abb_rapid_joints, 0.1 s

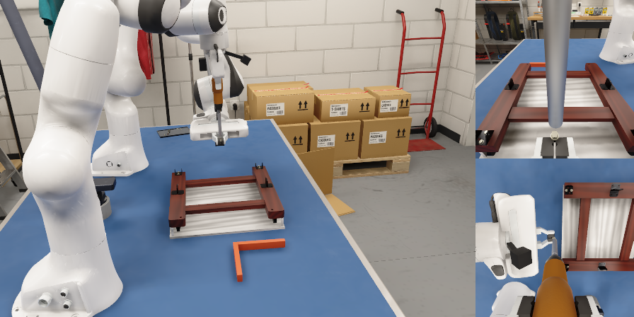R joints 9 21 55 100 -20 68 70, 398 169 338, 3 0 -100, 0 -100 0, 35. L joints -40 15 39 155 82 68 15, 399 182 142, 0 -97 -24, -100 0 -1, 2. Camera 319 -1138 618, 9 92 -38, 99 -11 -3
T_ROB_R: MoveAbsJ [9.3,21.2,55.4,100.0,-20.2,68.1,70.5], vmax, fine, tool0;
T_ROB_R: g_MoveTo 35.2;
T_ROB_L: MoveAbsJ [-40.4,14.8,39.1,154.7,82.1,67.9,15.0], vmax, fine, tool0;
T_ROB_L: g_MoveTo 1.7;

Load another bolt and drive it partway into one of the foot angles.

T_ROB_R: MoveAbsJ [9.3,21.1,55.3,101.0,-20.4,66.8,70.7], vmax, fine, tool0;
T_ROB_R: g_MoveTo 0.0;
T_ROB_L: g_MoveTo 0.1;
